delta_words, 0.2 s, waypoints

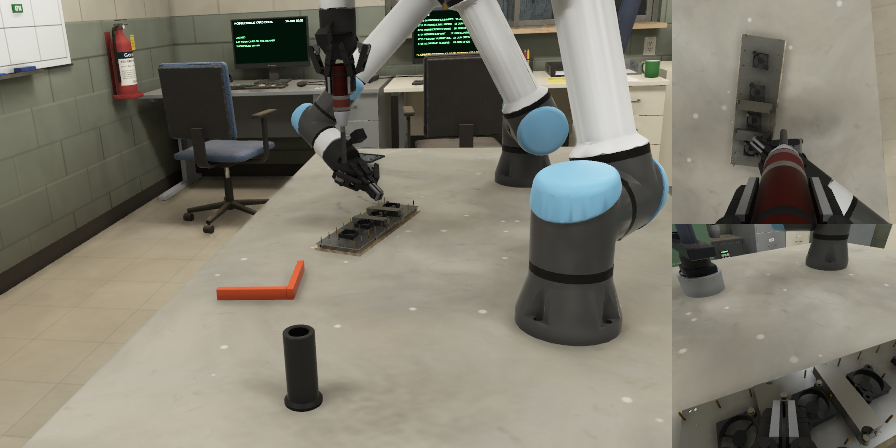R 65 397 1460, 55 50 -67, -77 0 -63, 2. L 2 151 1428, 0 100 0, -93 0 35, 36. Camera 463, -2 31 95, 100 5 0

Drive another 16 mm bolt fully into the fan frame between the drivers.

R left 6 up 13 near 1 tipnear 2 tipright 1 close 1 L left 8 up 7 away 3 tipaway 0 close 10
